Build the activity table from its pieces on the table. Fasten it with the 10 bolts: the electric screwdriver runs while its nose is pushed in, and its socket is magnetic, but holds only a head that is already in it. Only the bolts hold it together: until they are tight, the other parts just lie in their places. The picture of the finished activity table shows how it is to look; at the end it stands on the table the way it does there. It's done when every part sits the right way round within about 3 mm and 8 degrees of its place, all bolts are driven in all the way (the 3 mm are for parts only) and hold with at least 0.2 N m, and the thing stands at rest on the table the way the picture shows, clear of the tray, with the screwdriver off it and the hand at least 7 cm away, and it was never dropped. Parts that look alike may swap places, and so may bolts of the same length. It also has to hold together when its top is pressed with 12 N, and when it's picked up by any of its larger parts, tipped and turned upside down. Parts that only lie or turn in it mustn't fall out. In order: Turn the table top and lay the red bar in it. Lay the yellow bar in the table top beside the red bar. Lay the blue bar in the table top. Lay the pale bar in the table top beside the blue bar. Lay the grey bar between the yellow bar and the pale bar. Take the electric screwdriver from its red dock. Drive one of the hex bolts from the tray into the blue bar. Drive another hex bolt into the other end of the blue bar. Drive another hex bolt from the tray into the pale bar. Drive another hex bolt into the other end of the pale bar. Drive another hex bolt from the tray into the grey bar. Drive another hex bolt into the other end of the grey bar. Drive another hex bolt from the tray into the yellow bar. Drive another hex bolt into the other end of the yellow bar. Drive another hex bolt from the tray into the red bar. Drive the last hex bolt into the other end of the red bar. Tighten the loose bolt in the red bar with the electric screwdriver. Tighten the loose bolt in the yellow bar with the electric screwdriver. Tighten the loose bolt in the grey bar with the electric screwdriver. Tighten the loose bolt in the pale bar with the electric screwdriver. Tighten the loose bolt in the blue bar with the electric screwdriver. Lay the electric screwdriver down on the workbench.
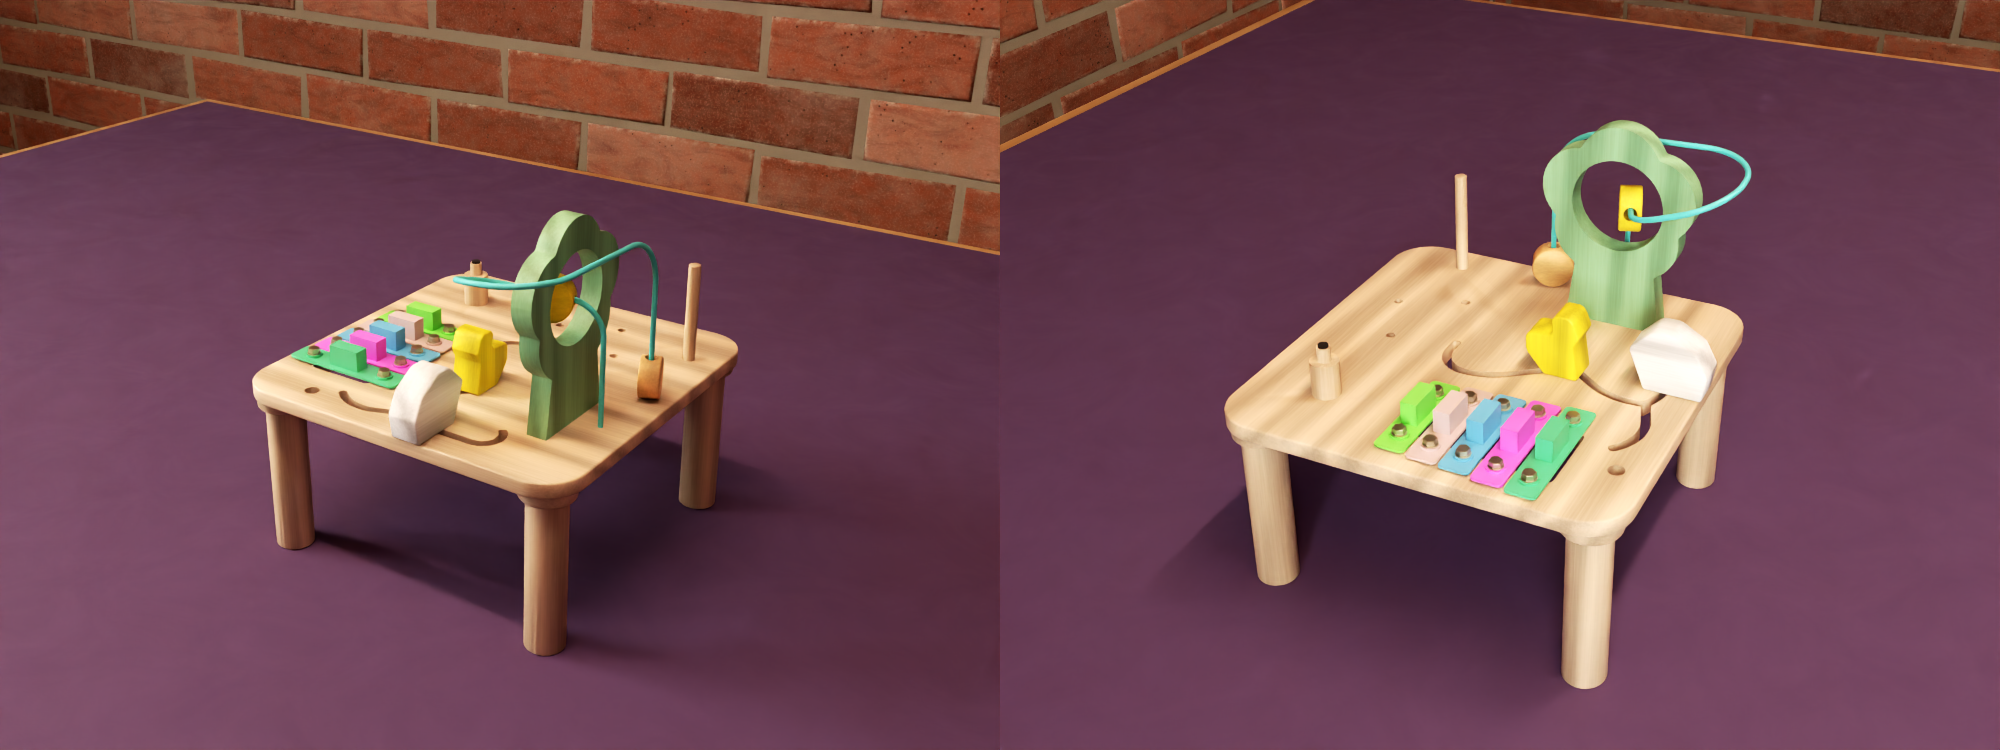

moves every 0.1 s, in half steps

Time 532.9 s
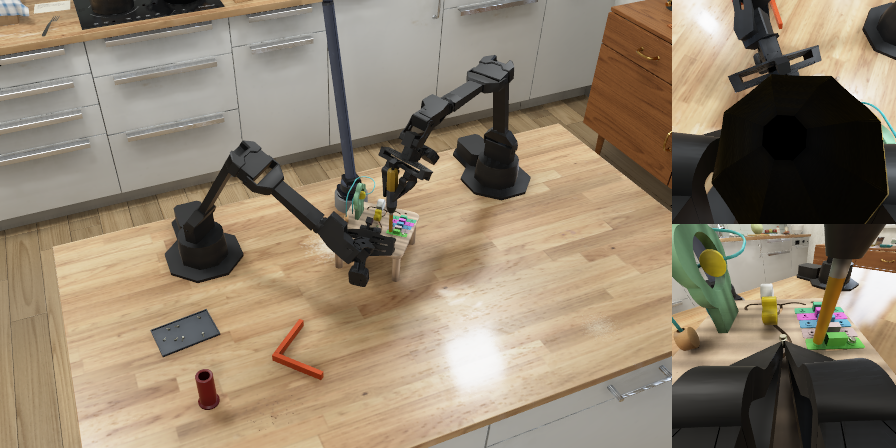C539 R523802617534540585593498464002 L531774615465588468434501575027

hold
L502512510
hold
L502512510
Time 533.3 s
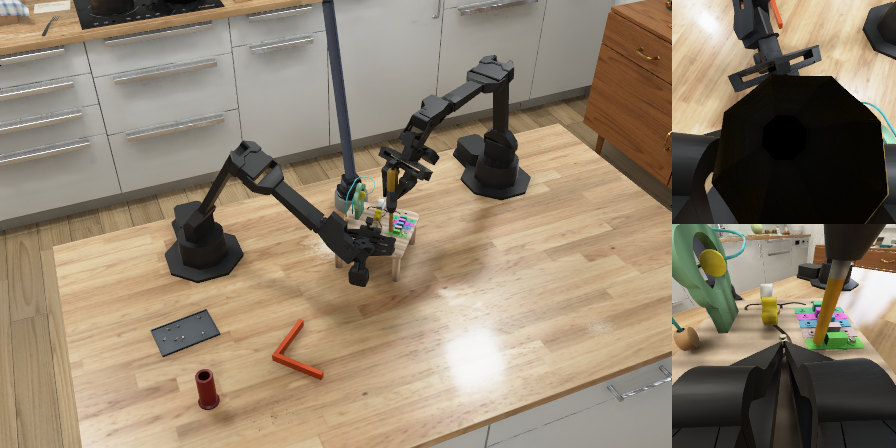C539 R523802617534540585593498464002 L531774615465588468434501575027

hold
hold
L504512509
hold
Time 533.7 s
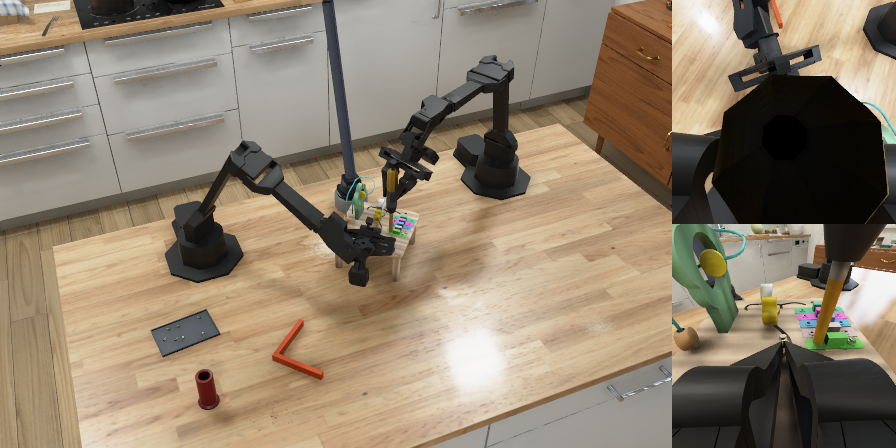C539 R523802617534540585593498464002 L531774615465588468434501575027

hold
hold
hold
hold
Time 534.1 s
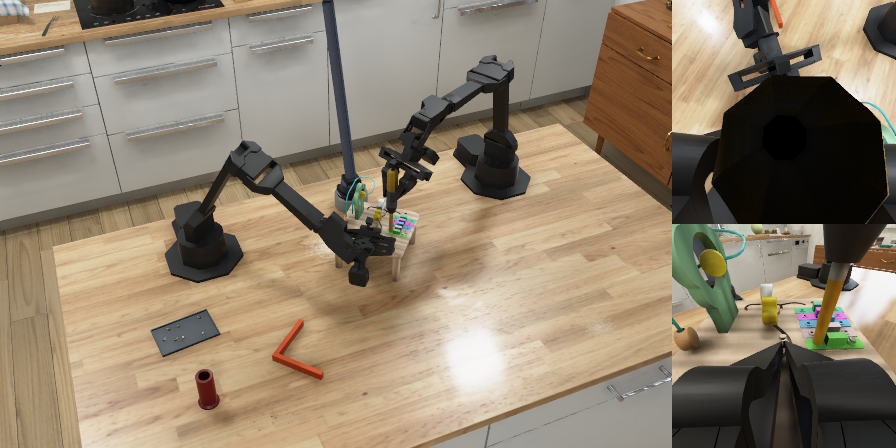C539 R523802617534540585593498464002 L531774615465588468434501575027

hold
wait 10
L502508508
R497508495 L498500502
R499508494 L493490497
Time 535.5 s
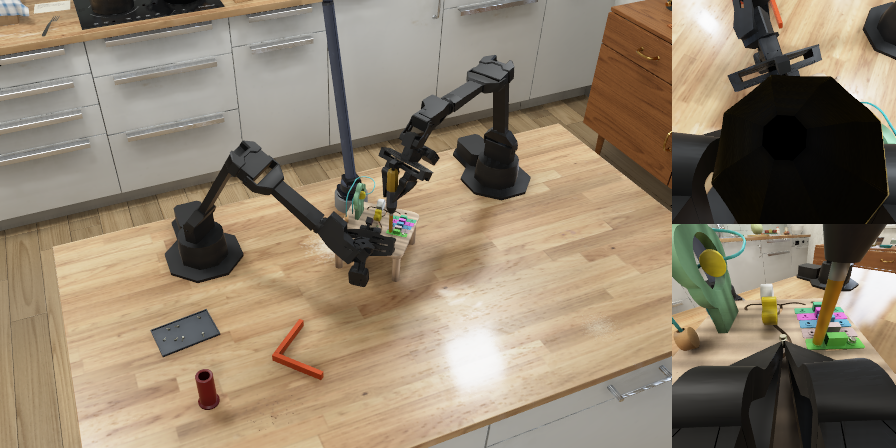C539 R523802617534540585593498464002 L531774615465588468434501575027

L488480492
L483470489
L483460487
L485452487
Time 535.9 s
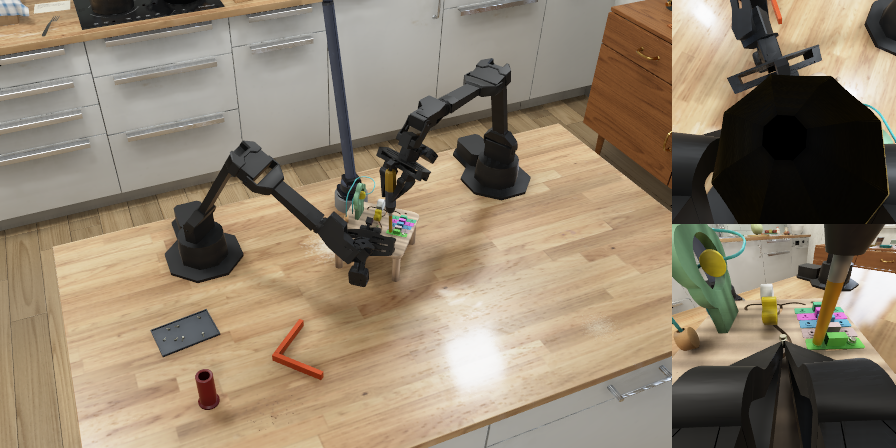C539 R523802617534540585593498464002 L530773614468590472435500576027

R499506494 L492444489
L496440491
L498438490
R501498496 L498444490
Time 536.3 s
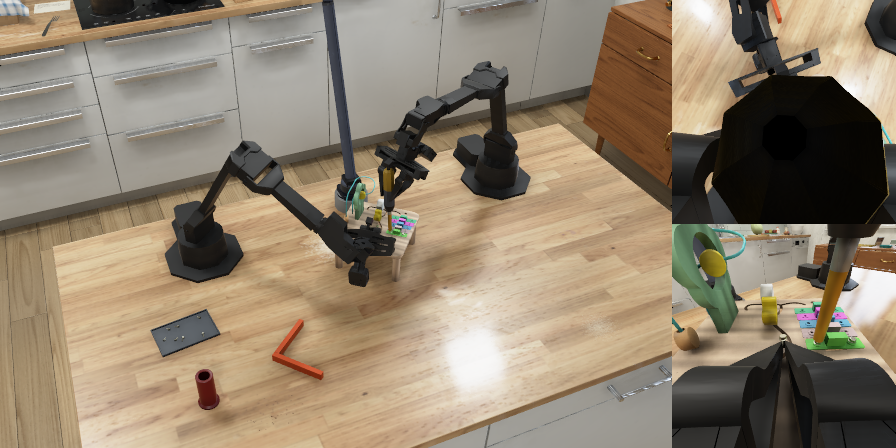C539 R523802617534540585593498464002 L529771613469591473435500576027

R506478499 L498454490
R510462500498500500500
R509462496504498497500
R509466494511498494500
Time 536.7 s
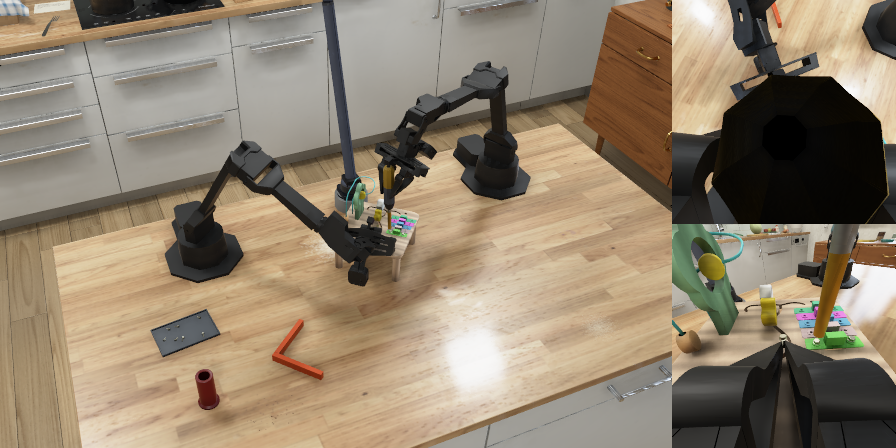C539 R523801617533540586593501464002 L529769612468591472435500576027

R507470494518498490500
R508476490521500492500
R508476488523500491500
R508476490521500492500
